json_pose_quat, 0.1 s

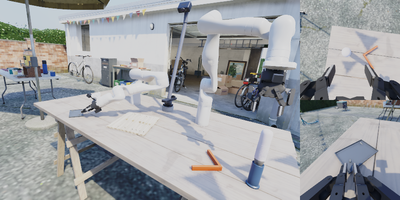R 572 -362 47, 35 -78 -52, -91 -41 0, 14. L 460 672 297, 34 5 -94, 14 -99 0, 71. Camera 1170 656 466, -78 -57 -27, -60 80 6
{"right": {"position": [0.572, -0.362, 0.047], "rotation": [0.267, 0.730, -0.475, 0.413], "gripper": 0.014}, "left": {"position": [0.460, 0.672, 0.297], "rotation": [0.013, -0.983, -0.067, -0.172], "gripper": 0.071}}

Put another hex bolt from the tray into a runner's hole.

{"right": {"position": [0.577, -0.374, 0.039], "rotation": [0.274, 0.722, -0.486, 0.409]}}
